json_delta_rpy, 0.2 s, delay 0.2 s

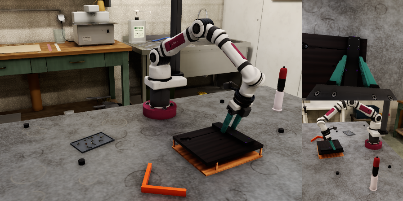R 400 113 69, -37 -3 -93, -8 100 0, 38. Camera 1182 -538 537, -87 36 -34, 38 92 0

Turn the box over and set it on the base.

{"arm": {"position": {"x": -0.4, "y": -0.9, "z": -2.1}, "rotation": {"roll": 0.0, "pitch": 0.0, "yaw": 0.5}, "grip": 0.25}}
